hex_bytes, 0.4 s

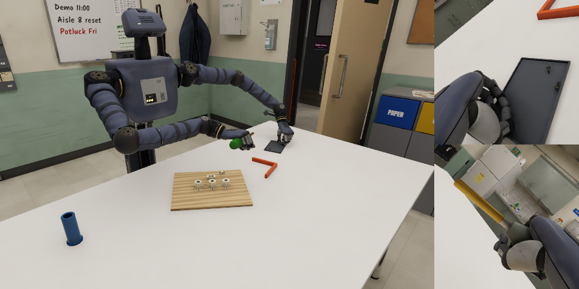R 133 461 952, 52 80 -30, 80 -58 -15, 0, tips 36 65 102, 19 34 73, 5 33 73, -9 29 70, -21 28 68. L 368 626 1388, -13 98 -13, -38 7 92, 0, tips 18 -41 105, 19 -54 107, 7 -44 67, -10 -42 59, -22 -41 53. Camera 624, 0 41 91, 100 0 0

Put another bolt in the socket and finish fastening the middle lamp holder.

800800800800800800FFF80080080080080080080080080080080080080080080080F8057D1800800800FFF800800800800800800800800800800800800800800800
